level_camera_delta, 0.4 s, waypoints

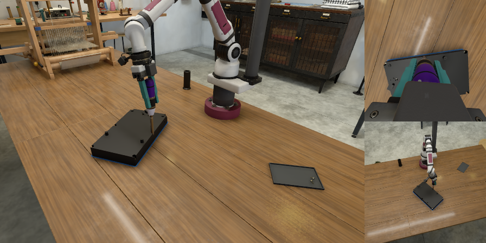R -103 367 739, 18 98 -11, -52 0 -85, 34. Camera 538, 1 52 86, 100 -1 0

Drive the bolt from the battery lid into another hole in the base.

R501508498499500500466
